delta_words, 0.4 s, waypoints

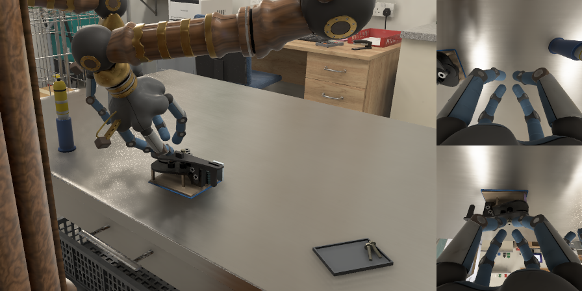R -112 378 956, 36 81 47, -24 -41 88, 24, tips 0 -22 179, 22 0 179, 0 22 179, -22 0 179. L -252 381 1131, 0 100 0, -100 0 -8, 29, tips 0 24 179, 24 0 179, 0 -24 179, -23 1 179. Base. Camera 488, 0 37 93, 100 -1 0

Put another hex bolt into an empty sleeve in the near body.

R left 8 up 41 near 7 open 11t500494500i505500500m500505500r495500500 L right 0 close 1t500500500i500500500m500500500r500500500 B500500500
